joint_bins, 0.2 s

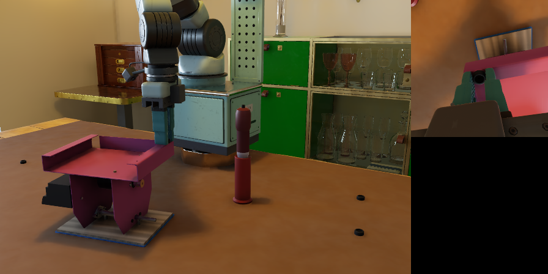R joints 2 40 36 112 -36 40 -48, 407 160 186, 0 0 -100, 97 25 0, 18. Camera 1062 734 417, -79 -56 -26, -57 82 -2

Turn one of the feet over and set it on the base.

128 128 128 128 128 128 128 36
